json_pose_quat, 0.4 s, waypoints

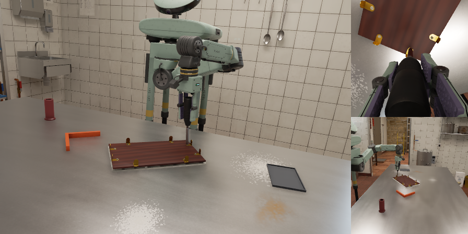R 607 245 139, -6 5 -100, -48 -88 -2, 34. Base. Camera 1494 492 403, -91 -30 -29, -34 94 8
{"arm": {"position": [0.607, 0.245, 0.139], "rotation": [0.019, -0.969, 0.245, 0.037], "gripper": 0.034}, "base": [0.000, 0.000, 0.000]}

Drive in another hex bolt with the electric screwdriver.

{"arm": {"position": [0.596, 0.249, 0.138], "rotation": [0.008, -0.970, 0.243, -0.006], "gripper": 0.000}}
